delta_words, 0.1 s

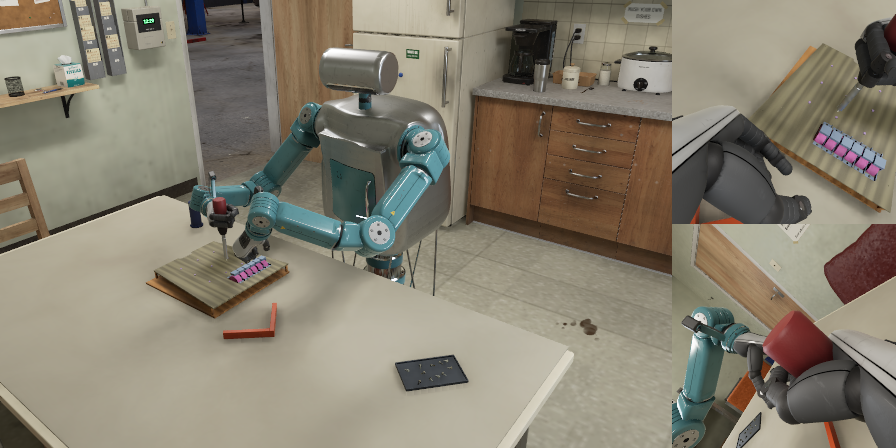R -283 670 1466, 94 1 -34, -34 9 -94, 0, tips 35 64 103, 20 38 67, 6 38 66. L -226 721 1358, 28 68 68, 85 -51 15, 14, tips 15 -26 124, 15 -68 125, 7 -44 74. Base. Camera 899, -1 43 90, 100 3 0

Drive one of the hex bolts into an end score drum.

R right 2 up 1 near 2 tipaway 0t500502499i501509491m499508493 L right 1 near 2 tipaway 0 close 1t500500500i500500500m500500500 B500498499
